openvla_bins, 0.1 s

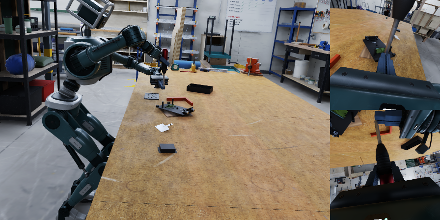R 4 -277 1751, 69 52 50, -41 -29 86, 34. L -13 -138 1803, 25 52 -82, -96 2 -28, 1. Base. Camera 511, 6 -95 -30

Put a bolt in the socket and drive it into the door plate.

128 128 127 127 142 132 0 128 128 128 128 128 128 0 128 128 128
